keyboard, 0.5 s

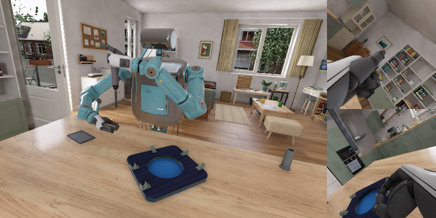R -195 345 725, 95 30 12, 13 -1 -99, 0, tips 18 39 106, 19 52 108, 7 44 67. L -245 13 754, -67 -8 74, 74 2 67, 0, tips 65 -95 80, 22 -33 64, 5 -30 62. Base. Camera 497, 2 30 95, 100 -7 0

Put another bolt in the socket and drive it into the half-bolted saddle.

R> a2 r4 s11 i2 e3 l19
